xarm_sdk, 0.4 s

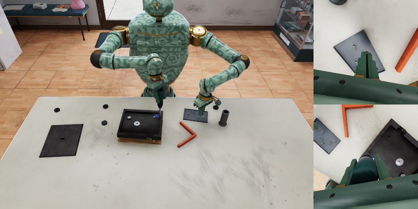R 498 11 197, 18 18 -97, 73 -68 1, 37. L 464 251 55, 0 -3 -100, 62 -79 2, 2. Base. Camera 1406 -3 991, -74 -1 -68, -1 100 0
right.set_servo_cartesian([497.9, 11.2, 197.2, 179.7, -14.8, 47.1])
right.set_gripper_position(289)
left.set_servo_cartesian([464.2, 251.5, 55.0, 178.8, 0.9, 38.2])
left.set_gripper_position(12)
base.move(0.0, 0.0, 0.0)

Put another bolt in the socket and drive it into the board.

right.set_servo_cartesian([497.6, 11.2, 191.2, 180.2, -14.7, 47.0])
right.set_gripper_position(1)
left.set_servo_cartesian([484.0, 203.7, 70.8, 171.0, 3.3, 9.1])
left.set_gripper_position(2)
base.move(0.0, 0.1, 0.0)
